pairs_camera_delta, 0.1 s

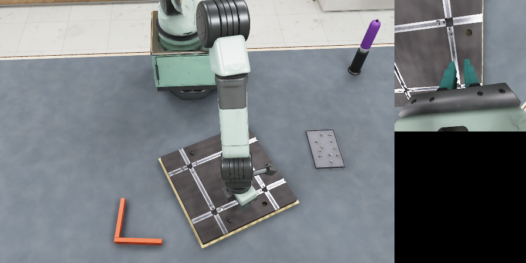R 125 194 1105, 14 51 85, 50 71 -51, 20. Camera 1071, 0 -58 -81

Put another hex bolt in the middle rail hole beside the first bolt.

position x=+46 y=-8 z=-1 rotation rx=+3.7 ry=+6.2 rz=-2.8 grip=+1
